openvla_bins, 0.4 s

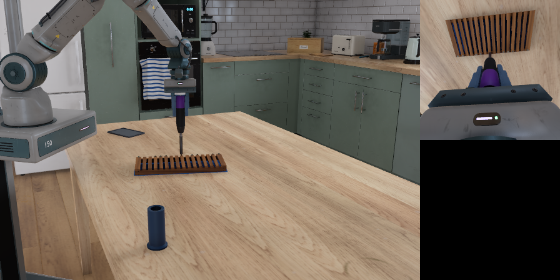R -106 -97 1596, 1 98 19, -99 3 -11, 32. Base. Camera 513, 0 -96 -27

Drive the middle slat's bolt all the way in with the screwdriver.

129 128 123 137 128 129 51 128 128 128
